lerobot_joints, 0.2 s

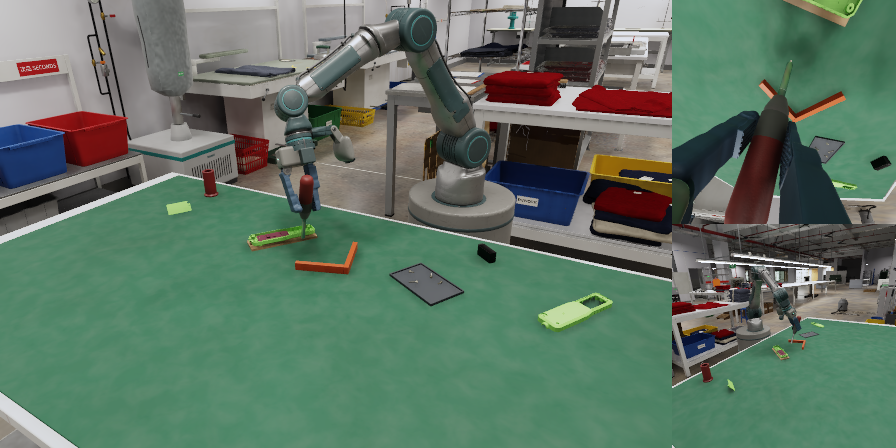R joints 30 28 91 29 63 -98, 588 -196 147, 23 36 -91, -82 57 2, 32. Torso joints 14. Base. Camera 1449 383 588, -78 -47 -43, -50 86 -2
{"j1.pos": 29.7, "j2.pos": 28.0, "j3.pos": 90.9, "j4.pos": 28.7, "j5.pos": 62.6, "j6.pos": -98.1, "grip.pos": 35, "t1.pos": 14.4, "forward.pos": 0.0, "left.pos": 0.0, "turn_left.pos": 0.0}

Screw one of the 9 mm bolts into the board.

{"j1.pos": 36.2, "j2.pos": 32.6, "j3.pos": 84.6, "j4.pos": 34.0, "j5.pos": 68.2, "j6.pos": -106.6, "grip.pos": 22, "t1.pos": 14.5, "forward.pos": 0.0, "left.pos": 0.0, "turn_left.pos": 0.0}
